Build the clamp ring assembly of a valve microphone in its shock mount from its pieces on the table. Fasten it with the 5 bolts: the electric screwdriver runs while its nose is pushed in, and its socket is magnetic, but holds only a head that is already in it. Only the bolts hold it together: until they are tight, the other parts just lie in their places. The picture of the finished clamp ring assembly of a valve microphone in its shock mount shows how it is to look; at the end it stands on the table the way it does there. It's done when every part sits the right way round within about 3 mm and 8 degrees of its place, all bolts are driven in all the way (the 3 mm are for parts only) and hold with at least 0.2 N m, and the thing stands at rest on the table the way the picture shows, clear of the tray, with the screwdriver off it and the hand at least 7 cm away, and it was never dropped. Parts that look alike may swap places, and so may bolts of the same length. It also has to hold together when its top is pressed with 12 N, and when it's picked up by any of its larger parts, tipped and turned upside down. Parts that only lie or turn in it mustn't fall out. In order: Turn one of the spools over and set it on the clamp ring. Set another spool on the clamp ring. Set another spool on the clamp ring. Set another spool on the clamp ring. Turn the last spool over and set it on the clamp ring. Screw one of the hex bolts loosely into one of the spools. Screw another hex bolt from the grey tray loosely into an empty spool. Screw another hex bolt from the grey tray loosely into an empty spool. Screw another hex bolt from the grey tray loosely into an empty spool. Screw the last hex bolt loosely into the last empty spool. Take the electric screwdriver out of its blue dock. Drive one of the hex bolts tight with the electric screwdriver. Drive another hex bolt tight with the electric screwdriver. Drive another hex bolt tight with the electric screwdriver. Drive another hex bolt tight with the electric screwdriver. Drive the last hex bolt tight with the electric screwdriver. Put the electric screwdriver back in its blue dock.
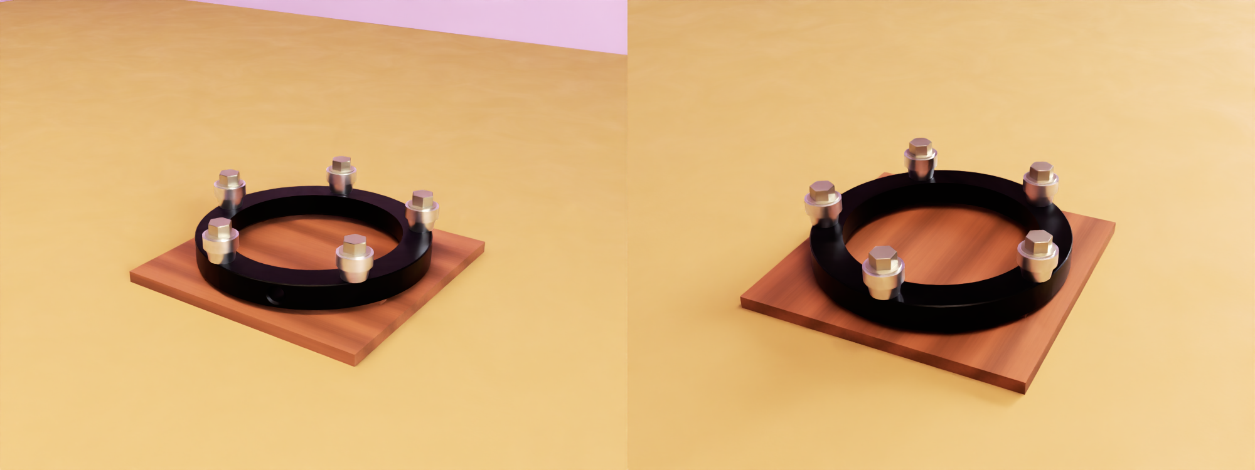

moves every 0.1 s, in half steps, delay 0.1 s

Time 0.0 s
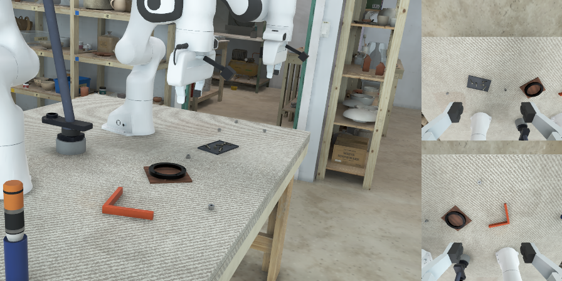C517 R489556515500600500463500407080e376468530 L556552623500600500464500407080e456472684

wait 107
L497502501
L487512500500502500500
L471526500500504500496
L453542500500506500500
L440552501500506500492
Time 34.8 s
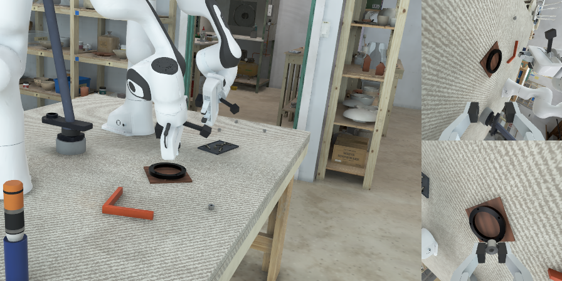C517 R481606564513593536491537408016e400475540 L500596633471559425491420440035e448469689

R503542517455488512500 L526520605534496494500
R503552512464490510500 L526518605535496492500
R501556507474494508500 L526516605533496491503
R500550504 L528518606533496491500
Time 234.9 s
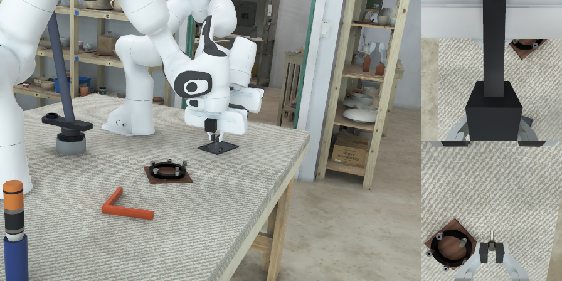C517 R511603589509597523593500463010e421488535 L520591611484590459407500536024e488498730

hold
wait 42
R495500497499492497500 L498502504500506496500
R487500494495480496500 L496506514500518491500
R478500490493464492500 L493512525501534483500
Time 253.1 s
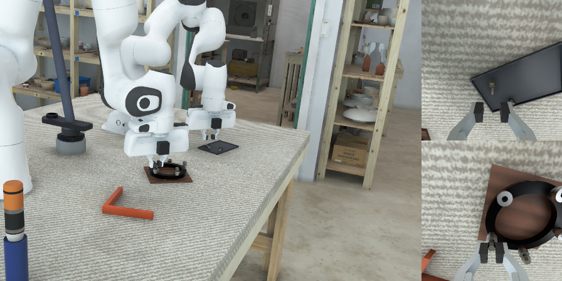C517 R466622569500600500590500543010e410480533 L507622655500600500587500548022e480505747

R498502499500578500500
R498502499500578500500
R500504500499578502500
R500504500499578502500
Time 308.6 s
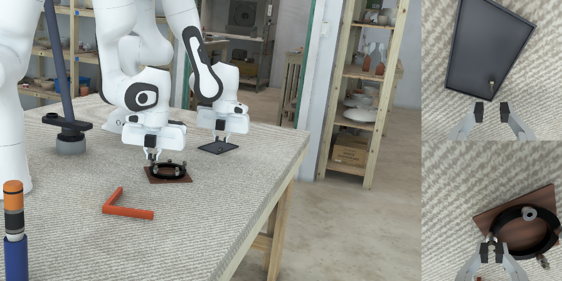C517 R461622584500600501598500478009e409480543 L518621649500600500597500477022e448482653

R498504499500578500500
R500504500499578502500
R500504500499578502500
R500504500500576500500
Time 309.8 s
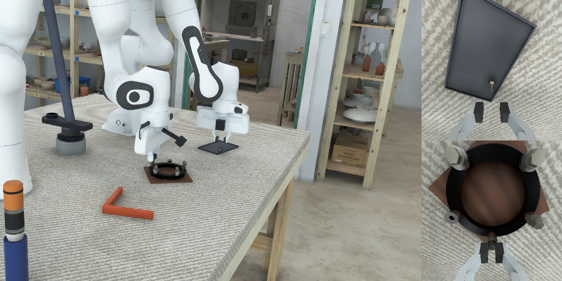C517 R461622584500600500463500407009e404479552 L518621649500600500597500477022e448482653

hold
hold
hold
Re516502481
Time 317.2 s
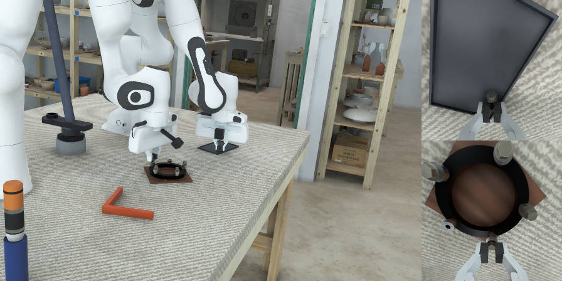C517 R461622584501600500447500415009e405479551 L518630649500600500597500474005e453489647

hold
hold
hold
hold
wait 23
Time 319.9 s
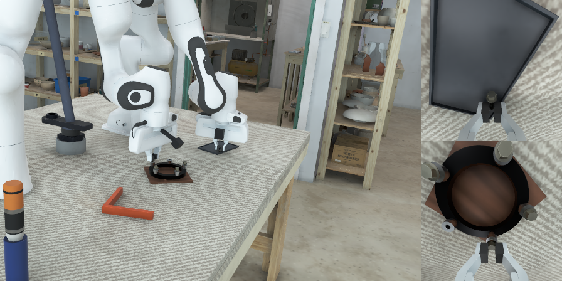C517 R461622584501600500447500415009e405479551 L518630649500600500597500474005e453489647

hold
hold
hold
hold
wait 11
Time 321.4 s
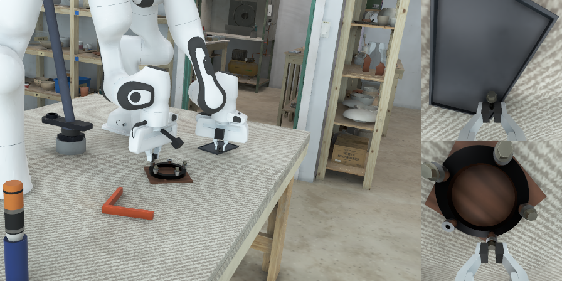C517 R461622584501600500447500415009e405479551 L518630649500600500597500474005e453489647

hold
hold
hold
hold
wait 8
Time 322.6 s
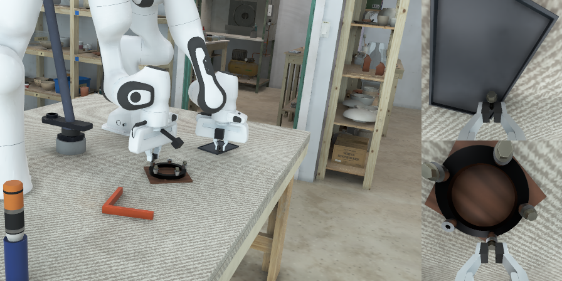C517 R461622584501600500447500415009e405479551 L518630649500600500597500474005e453489647

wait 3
R498504499500500500511
L500488500
L500470500
R502492501 L500448496498504499500
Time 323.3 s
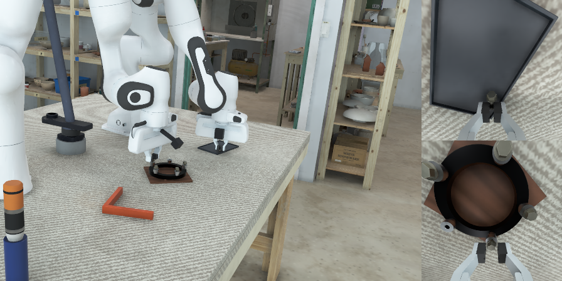C517 R461622584500600500447500415020e405480551 L518629649500600500597500474005e453488647

R502476501 L499434488497514501500
R507456499503492499500 L498428477493534501500e478444585
R515442496508478497500 L495428464488560503500
R529434496512464493504 L494432455484574501500
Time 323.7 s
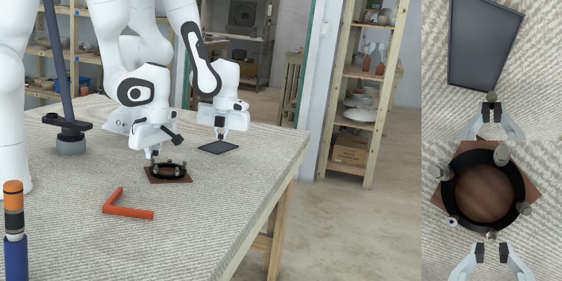C517 R462618584501600501449501414020e401477549 L518616647499600497593499462005e447478659

R537436495518450491500 L494438451482576500500
R544438496519444487500e474484466 L493442453481572498500
R545440494518444484500 L496446456482570496500
R543442494516444481500 L495448460481568493500e518492588
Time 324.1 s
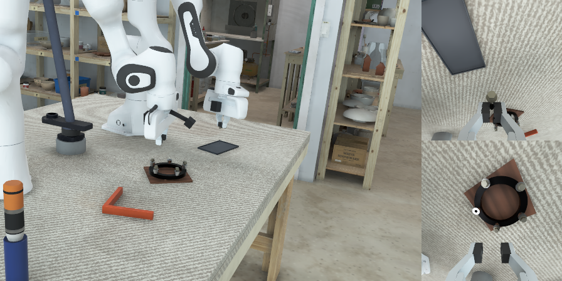C517 R469604583506599514481514403024e394473541 L517603637495599486559492420005e449470681

R543446494516444479500 L494450457479570492500
R547448493516444476500 L495452454478570490500
R552458493515442474500 L494460451476572489500
R556466493514442469500 L493466448475574486500
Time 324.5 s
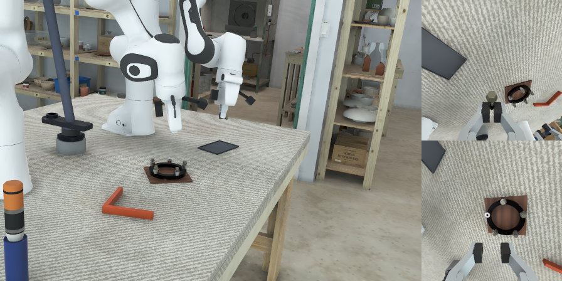C517 R478593582512595529525526407024e390471539 L516592628491597476510477403005e452469697

R559480492513442467500 L492474447475574484500
R564490490513444464504 L492482446474574481500
R567508489512446461500 L492494446473572478500
R569522488511448459500 L492504446472570476500
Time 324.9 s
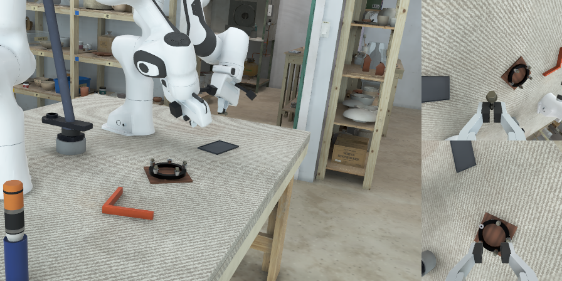C517 R491588580517587545567523430024e395472537 L514587617486592464455462419005e458471704

R567532494510454460500e573536466 L493514444471570473500
R559536501509462467500 L492526441470570470500
R543534507507476477500 L489536438469570468500
R525530514503488488500 L489544438465570466500
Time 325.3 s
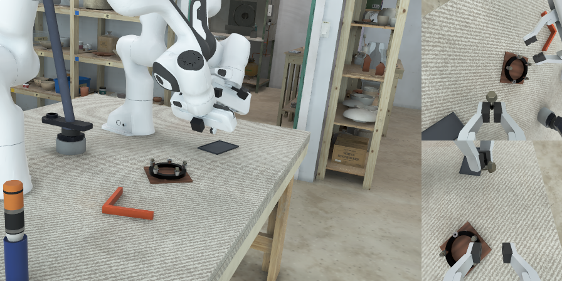C517 R505593579522578558591505459028e410479531 L513589605482587454415463464005e474479708

R511520514500498496503 L491546438465566466500
R502510510 L494546442466562464500
L492538450471552469500
L495528464478536476500
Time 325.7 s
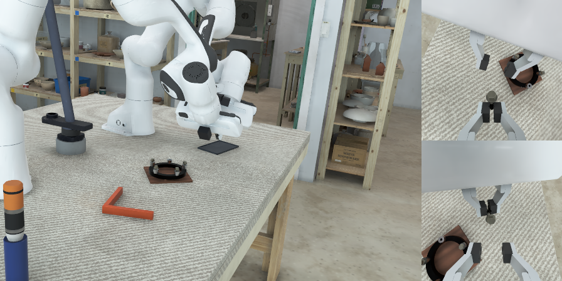C517 R508598581524576560593500463028e415483529 L511599592477580444403485518005e493494707

R500500500500500500503 L499514479487520485500
R500500500500500500496 L500504491
L503500499498500499500
hold
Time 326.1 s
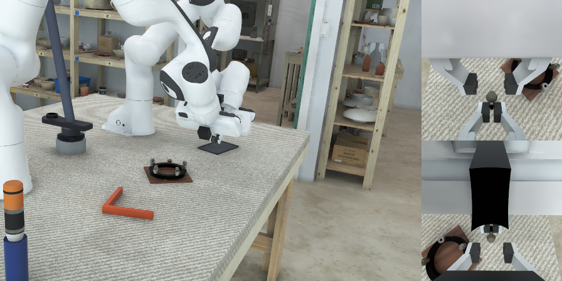C517 R508598582524576560593500463029e415483529 L510603586476577441407499537005e499502706

hold
L500498500
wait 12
R501502503500500500494
R504506506
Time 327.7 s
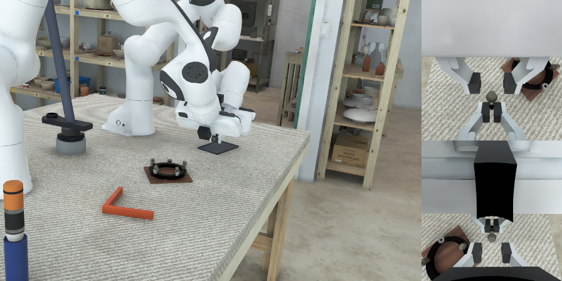C517 R508598582524576560593500463026e415483529 L510603587476576440407499536005e499502706

R504510511
R505510509500500500504
R504508506
R503504504
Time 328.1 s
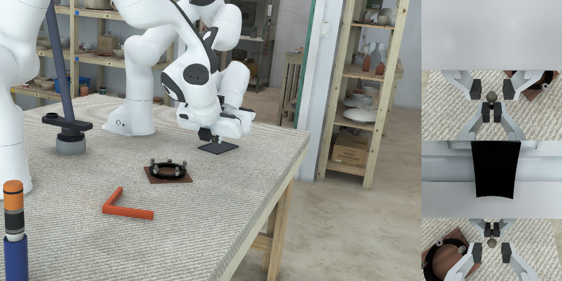C517 R509600583524576560593500463026e417485529 L510603587476576440407499536005e499502706

hold
hold
R500500500500500500488
hold
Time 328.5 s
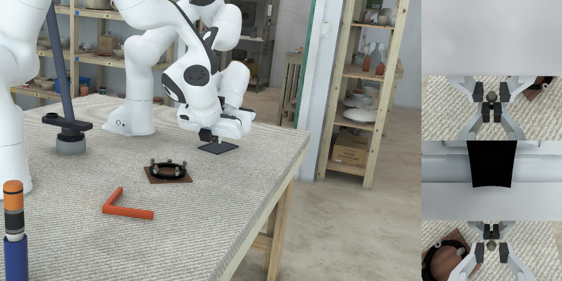C517 R509600584524576560593500463020e418485530 L510603587476576440407499536005e499502706

hold
R500500500
hold
R500500500500500500497
R500500500500500500497
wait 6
R500500500500500500495 L500500500500500500519
hold
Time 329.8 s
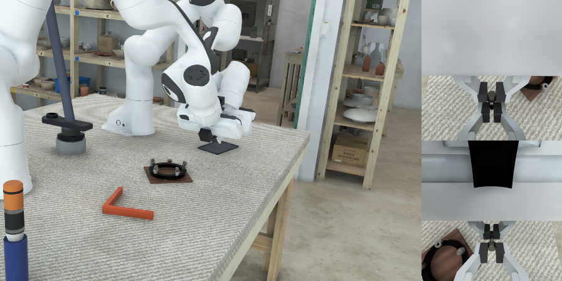C517 R509600584524576560593500463011e418485530 L510603587476576440407499536005e499502706

hold
hold
hold
R499502497497500501500 L502492505
R498502495492500503500 L505482513
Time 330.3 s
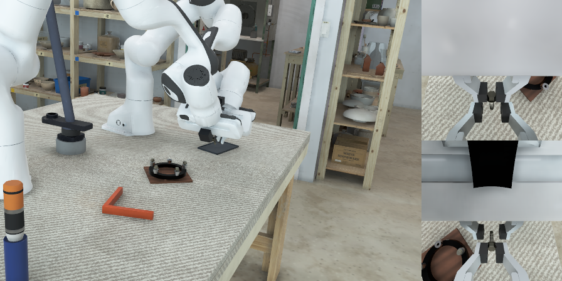C517 R509600584524576560593500463010e418485530 L510603587476576440407499536024e499502706

R496504489484500506500 L510470525506500496500
R492504483476500509500 L512462530514500493500
R490506478471500511500 L513460533522502490500
R490506478468500512500 L512466532527500490500
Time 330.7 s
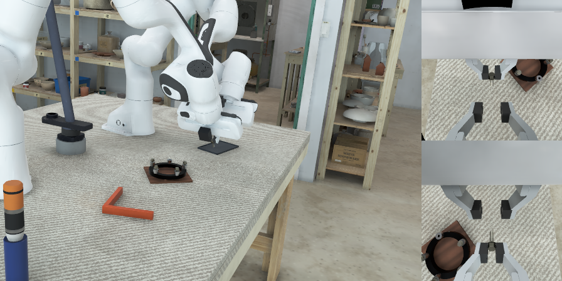C517 R508601581519585550593501463010e416484533 L512597592479581445407500536024e494496709

R490506478468500512500 L510474525524500491500
R492506479470500512500 L506482516517500492500
R493506481473500510500 L505490509511500496500
R495502487481500507500 L501496503
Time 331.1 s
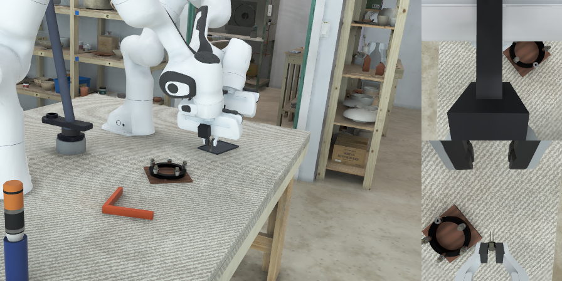C517 R506602576511595530593501463010e414483539 L514592597484589458407500536024e483485706

R497500492489500504500
hold
hold
hold
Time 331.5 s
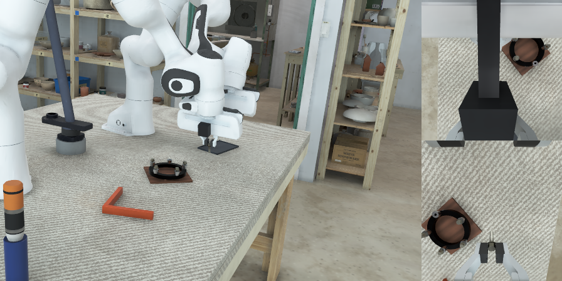C517 R506603575509597524593501463010e413482541 L514591597484590459407500536024e482484706

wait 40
R497500501 L501500503500500500504
R494502504497488496500 L507500514504492502500
R488500507494472493500 L515502529508480506500
R481500511491450491500 L529506551515466509500
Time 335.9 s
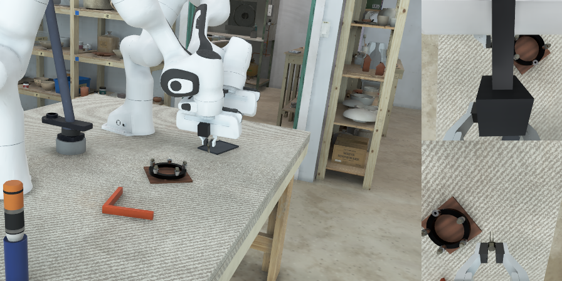C517 R505603575509597523595499469010e413482541 L515591599484590460405498532028e481484706

R475500515490434489500 L540508570520454514500
R469502519488424488500 L547508584525444514500
R466502521486420487500 L548510591525440512504
R467502520486418487500 L547510593526440510500
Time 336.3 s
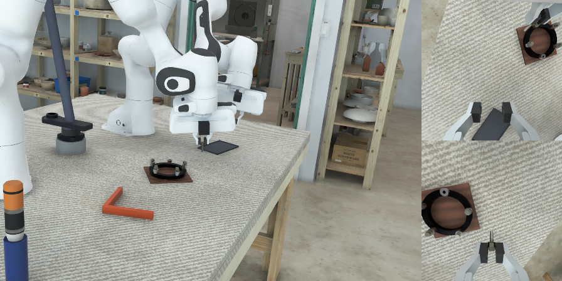C517 R499603579507598519598489519010e411481540 L524593614488594469401486496028e474479705

R467502518487416490500 L549508594524438509507
R469502519488416492500 L550506592523438507500
R469502519488418492500 L550508592524438505500
R467502520490418493500 L548508591522438504500
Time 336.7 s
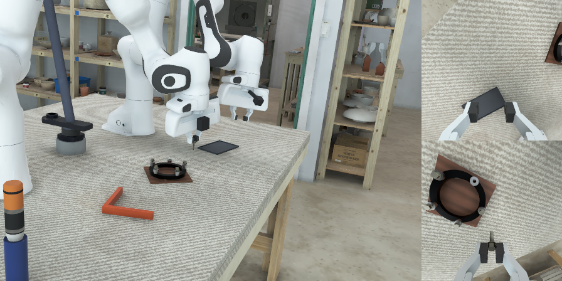C517 R492603583505599513566487574010e409479540 L534595634493598481415484450035e465474700

R467500520490416493500 L548506591522436501504
R467502520491416496500e489494506 L546506586521440499500
R467502520490416498500 L540506579520446496500
R467504520490418498500 L533506562513458495500
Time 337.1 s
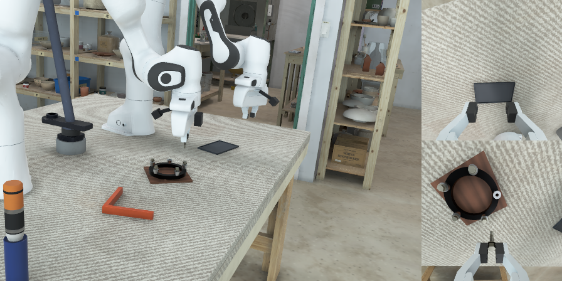C517 R486604586503600509517490598010e407478540 L542597650497600492443492419039e463473698

R467506520490416498500 L524504542509470495500
R467508520492416498500 L512504521505486498500
R469512519493418501500 L503502508503496499504
R473524516495430502500
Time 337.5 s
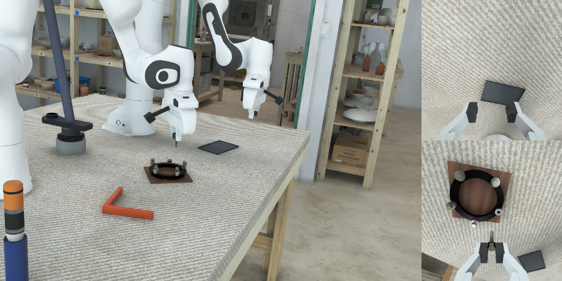C517 R479605591502600503455498589010e405478540 L548598660500600499464500407039e465474699

R479534512495446502500
R489540506497470501500 L500500500500500500497
R496538505 L500500500
R499524502
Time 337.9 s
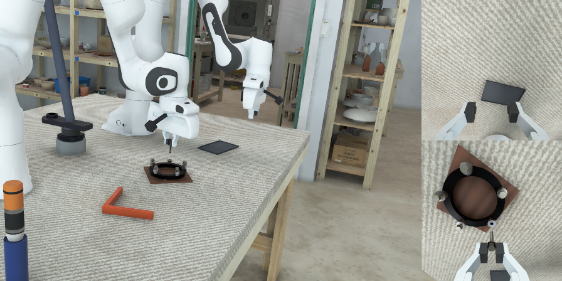C517 R475612593500600500423500564010e410480540 L548598661501600500464500407041e465474699

R500508500
R501500498500500500500
R500500500
hold
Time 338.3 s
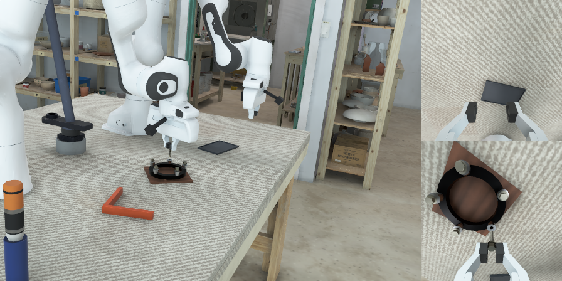C517 R474614593500600500423500564010e412482541 L548598661501600500464500407040e465474699

hold
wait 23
R500502500
R501506498
R501510498
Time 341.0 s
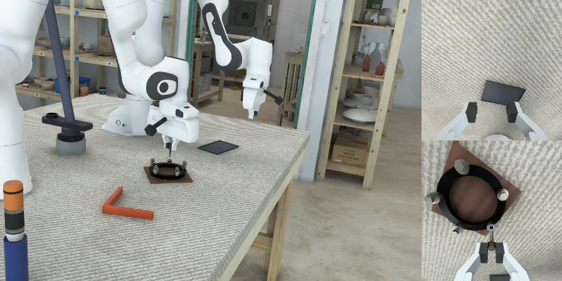C517 R474615593500600500423500564010e412482541 L548598661501600500464500407040e465474699

R500510500
R500508500
R503506499
R503504499
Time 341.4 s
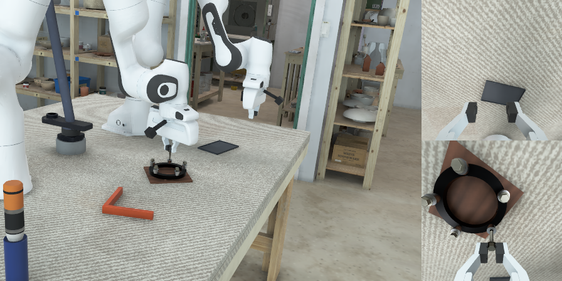C517 R475616593500600500423500564010e414483541 L548598661501600500464500407040e465474699

R499502502
hold
R496502503
R497502501
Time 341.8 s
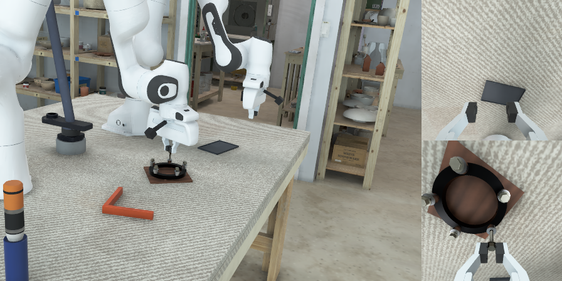C517 R475617593500600500423500564010e414483541 L548598661501600500464500407040e465474699

R496502498
R498502495
R500502496
R504504497
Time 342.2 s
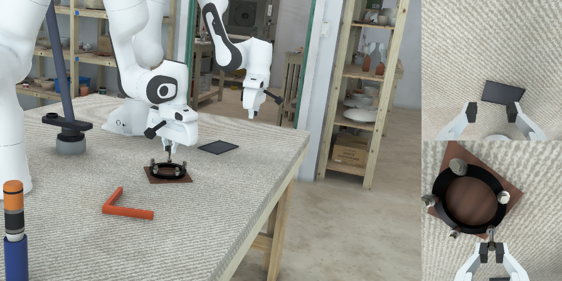C517 R474617593500600500423500564010e414483541 L548598661501600500464500407040e465474699

hold
R504500502
R500498504
R498502504
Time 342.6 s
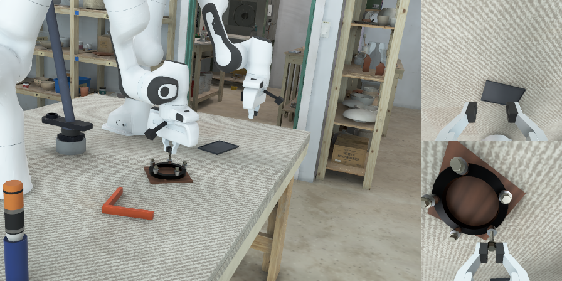C517 R475617593500600500423500564010e414483541 L548598661501600500464500407040e465474699

R497506501
R499508497
R500508500
R502506501
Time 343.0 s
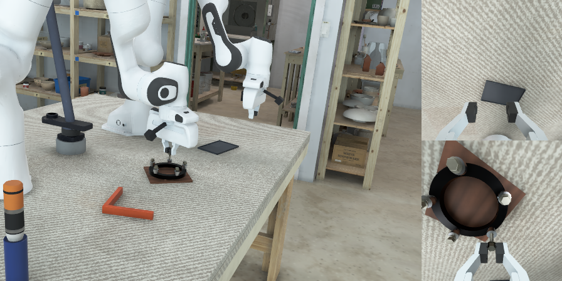C517 R474619593500600500423500564010e415484541 L548598661501600500464500407040e465474699

hold
hold
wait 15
R500502500
R500506500
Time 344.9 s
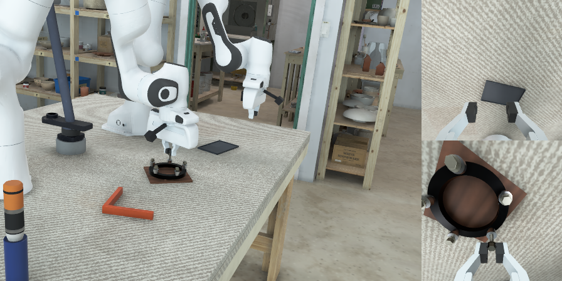C517 R475619593500600500423500564010e416484541 L548598661501600500464500407040e465474699

R499510502
R499510502
R498510499
R501510498
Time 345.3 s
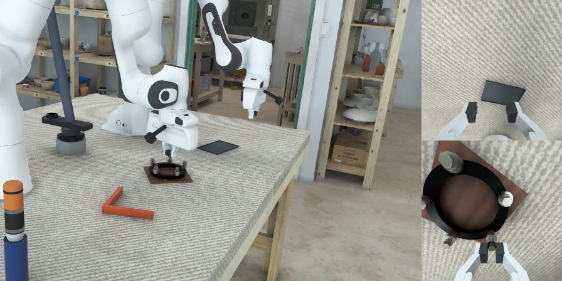C517 R474621594500600500423500564010e417485542 L548598661501600500464500407040e465474699

R501508498
hold
hold
R499502502
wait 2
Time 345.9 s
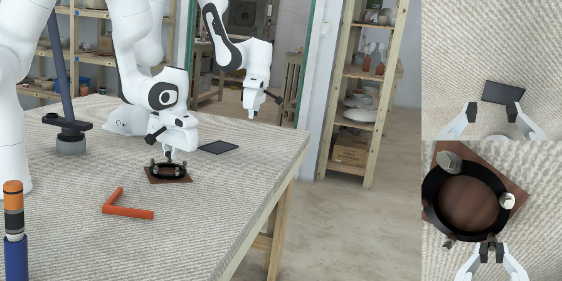C517 R475622593500600500423500564010e417486542 L548598661501600500464500407040e465474699

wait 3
Re514508475
hold
hold
R500502500 L500500500
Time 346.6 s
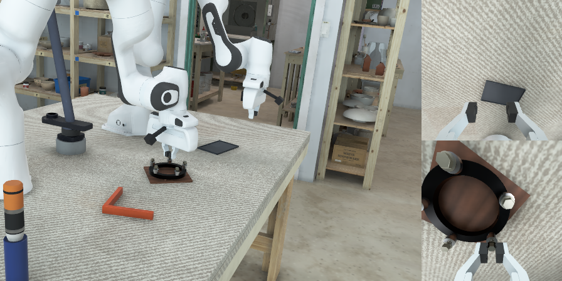C517 R475622593500600499423500564010e419487539 L548598661501600500464500407040e465474699

hold
hold
hold
hold
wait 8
